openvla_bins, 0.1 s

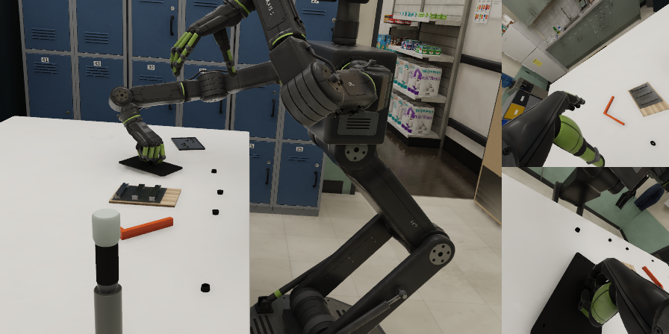R -311 -6 1527, -7 95 31, 89 20 -41, 0, tips 17 39 106, 18 57 108, 6 45 63, -10 43 56, -22 42 51. L -97 -203 1032, -6 95 31, 98 0 22, 96, tips 15 12 123, 21 -106 124, 4 -106 125, -13 -107 122, -28 -104 102. Base. Camera 507, 7 -95 -31

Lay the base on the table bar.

128 127 128 128 128 128 0 128 128 128 128 128 128 128 128 128 128 128 128 128 128 128 128 128 128 128 128 128 255 128 128 128 128 128 128 128 128 128 128 128 128 128 128 128 128 128 128
